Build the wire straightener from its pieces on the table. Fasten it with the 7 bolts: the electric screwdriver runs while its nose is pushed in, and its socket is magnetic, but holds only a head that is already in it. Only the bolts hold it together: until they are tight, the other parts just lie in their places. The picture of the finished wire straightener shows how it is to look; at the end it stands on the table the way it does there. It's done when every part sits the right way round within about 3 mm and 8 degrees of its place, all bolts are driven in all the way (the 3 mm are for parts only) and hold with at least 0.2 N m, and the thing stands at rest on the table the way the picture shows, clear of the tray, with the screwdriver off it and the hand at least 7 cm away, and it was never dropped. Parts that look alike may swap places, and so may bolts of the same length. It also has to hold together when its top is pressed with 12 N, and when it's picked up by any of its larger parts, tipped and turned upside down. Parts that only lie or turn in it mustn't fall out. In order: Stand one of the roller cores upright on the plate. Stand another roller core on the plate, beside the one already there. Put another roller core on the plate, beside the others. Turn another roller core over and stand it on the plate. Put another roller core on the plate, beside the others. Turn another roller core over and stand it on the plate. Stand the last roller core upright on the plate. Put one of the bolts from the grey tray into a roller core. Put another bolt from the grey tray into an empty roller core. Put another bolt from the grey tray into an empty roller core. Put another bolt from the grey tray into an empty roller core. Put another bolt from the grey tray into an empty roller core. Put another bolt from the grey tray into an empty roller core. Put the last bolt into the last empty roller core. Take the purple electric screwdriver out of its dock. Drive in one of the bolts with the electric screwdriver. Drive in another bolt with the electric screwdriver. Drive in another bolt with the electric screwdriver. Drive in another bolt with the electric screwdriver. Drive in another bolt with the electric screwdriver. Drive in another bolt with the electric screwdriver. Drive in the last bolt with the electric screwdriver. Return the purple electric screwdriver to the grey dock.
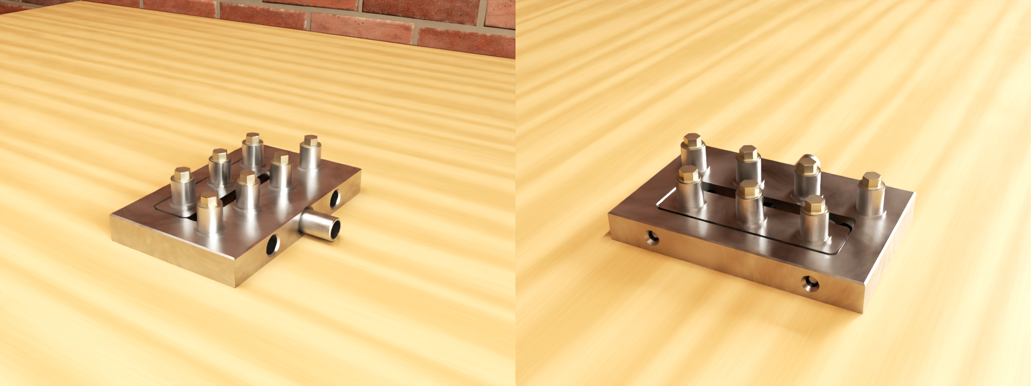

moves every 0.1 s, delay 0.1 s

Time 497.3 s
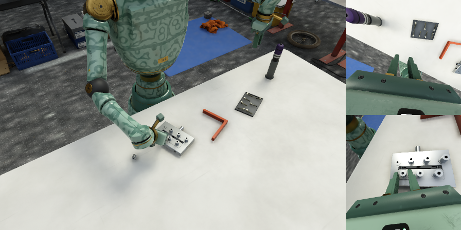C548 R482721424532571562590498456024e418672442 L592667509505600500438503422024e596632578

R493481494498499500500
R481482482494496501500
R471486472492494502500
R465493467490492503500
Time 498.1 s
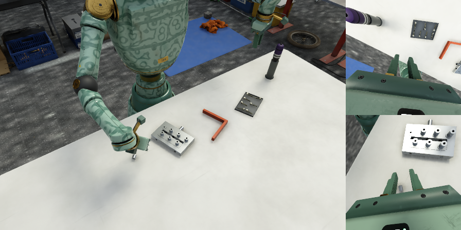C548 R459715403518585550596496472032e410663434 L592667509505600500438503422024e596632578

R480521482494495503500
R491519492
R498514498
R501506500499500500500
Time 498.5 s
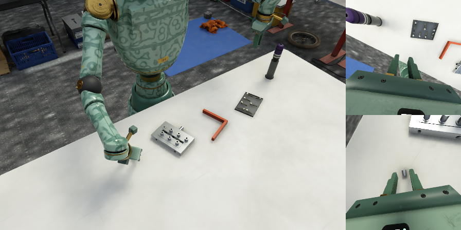C548 R452723396512588545598498478032e414663434 L592667509505600500438503422024e596632578

hold
hold
hold
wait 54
R499502501
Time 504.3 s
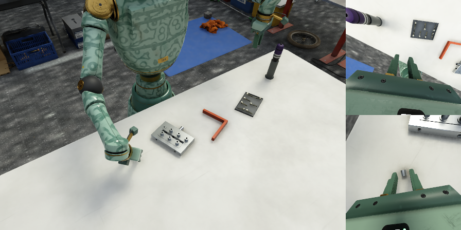C548 R452724396512589545598498478032e415663434 L592667509505600500438503422024e596632578

R499505501
R500507501
R500508500500499500500
R500506500
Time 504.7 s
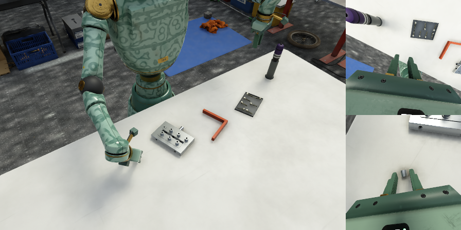C548 R452727396512589545598498478032e415664434 L592667509505600500438503422024e596632578

hold
R500500500
R500500500500500500468
hold
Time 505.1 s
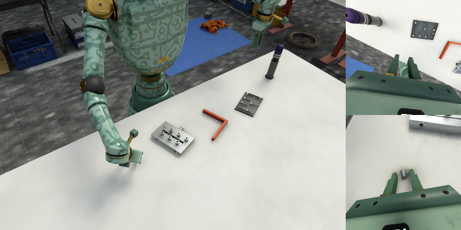C548 R452728396512588545598498479032e417664434 L592667509505600500438503422024e596632578

hold
hold
hold
R499496500
R500493500
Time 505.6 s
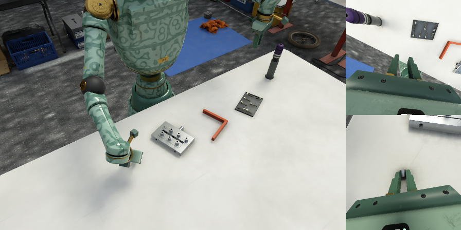C548 R452728396512588545598498479015e417664434 L592667509505600500438503422024e596632578

R500492501
R500492501
hold
R499498500
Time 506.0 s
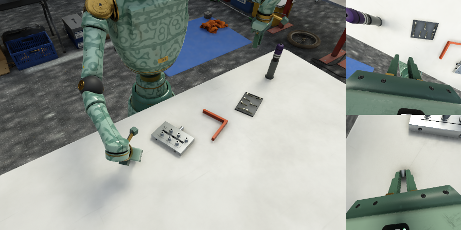C548 R452725396512589545598498479015e415663434 L592667509505600500438503422024e596632578

hold
hold
hold
hold
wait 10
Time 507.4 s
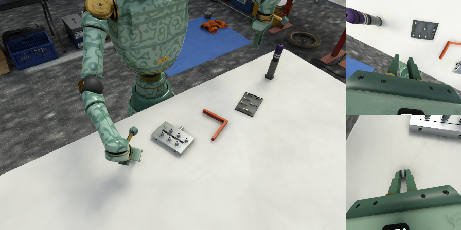C548 R452724396512588545598498479015e415663434 L592667509505600500438503422024e596632578

hold
hold
hold
hold
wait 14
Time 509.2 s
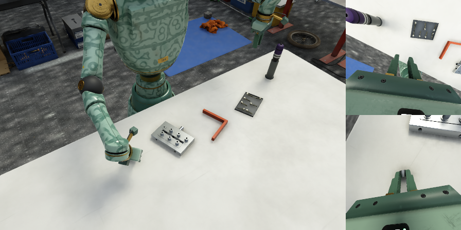C548 R452724396512588545598498479015e415663434 L592667509505600500438503422024e596632578

hold
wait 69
R501493501498500500500
R502484503496500500500
R504483508492499500500
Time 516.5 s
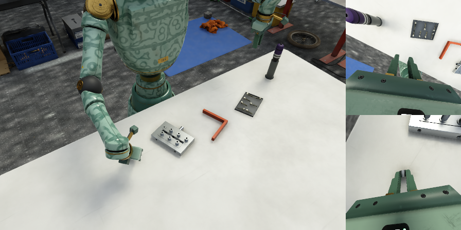C548 R453722396512590543598497479015e414663434 L592667509505600500438503422024e596632578

R508485512488498500500
R511488514485498499500
R512491515484498499500
R512493515484498500500
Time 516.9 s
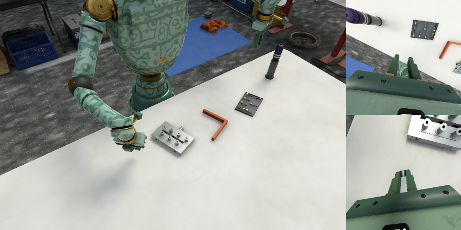C548 R457716401511596524598493482015e403666439 L592667509505600500438503422024e596632578

R511494514483498500500e490511515
R511495514483498500500
R511496515483498501500
R511497515483498501500
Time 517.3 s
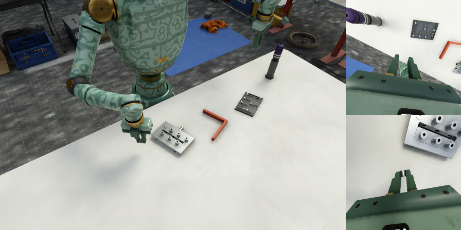C548 R462714407510599498599490488015e398671445 L592667509505600500438503422024e596632578

R512498514484498501500
R512498514483498501500
R512498514483498501500
R511499514483498501500
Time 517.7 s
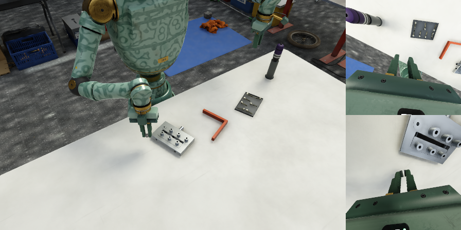C548 R467713413509596473599489494015e397675450 L592667509505600500438503422024e596632578

R511499514483498502500
R512499514483498502500
R512500515483498502500
R511500515483498502500
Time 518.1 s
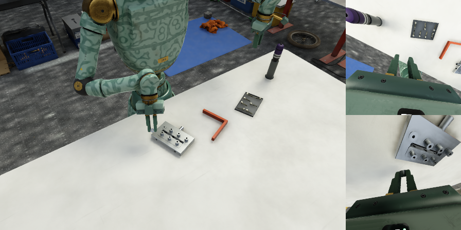C548 R472713419507586449600491499015e399680456 L592667509505600500438503422024e596632578

R511500515483499502500
R511501514483499502500
R512502514483498502500
R512503514483498502500
